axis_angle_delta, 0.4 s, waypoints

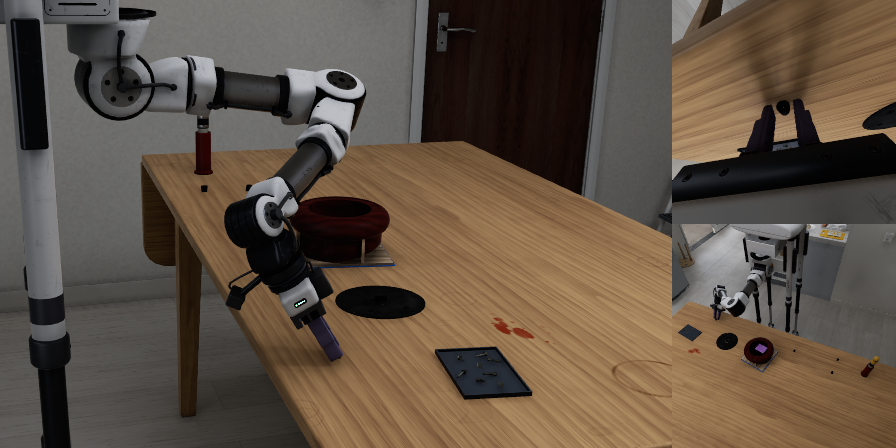R 503 -295 779, 50 -9 -86, 17 99 0, 24. Base. Camera 84 -1475 1347, 32 90 -29, 94 -33 3

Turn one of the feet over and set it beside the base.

position: 0.5 -0.1 0.5; rotation: 0.17 0.98 -0.02 25.1
